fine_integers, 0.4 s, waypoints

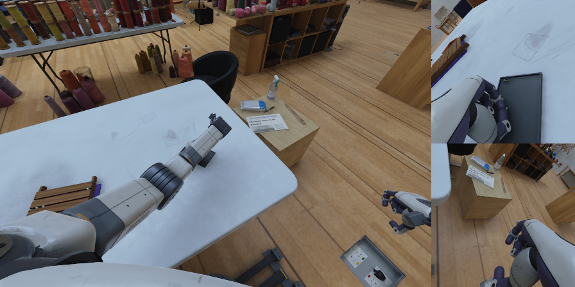R 421 -448 129, 0 0 -100, 100 0 0, 26, tips 16 18 107, 16 76 107, 6 44 75, -10 40 66, -21 39 59. L 597 215 0, -1 3 -100, 31 -95 -3, 0, tips 18 -41 105, 20 -54 107, 7 -44 64, -10 -41 57, -21 -41 52. Base. Head 12 49. Camera 126 16 683, 64 14 -76, 21 -98 0
42074,-44789,12869,-22243,-22151,-14,2643,1635,1831,10670,1617,7584,10746,643,4363,7455,-991,4031,6588,-2107,3887,5947,59692,21534,17,-30719,-4837,157,0,1776,-4073,10516,1951,-5356,10700,659,-4399,6391,-961,-4103,5720,-2112,-4052,5201,0,0,0,2112,8620

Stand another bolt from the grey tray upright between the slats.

42049,-44794,12889,-22243,-22153,-13,2628,1651,1815,10677,1619,7589,10741,642,4369,7444,-1011,4055,6589,-2085,3960,6010,59699,21557,1236,-30725,-4820,154,0,1801,-4557,10294,2019,-4852,10408,658,-4445,6328,-1021,-4251,5583,-2108,-4133,5121,3,-7,-1,2087,8620
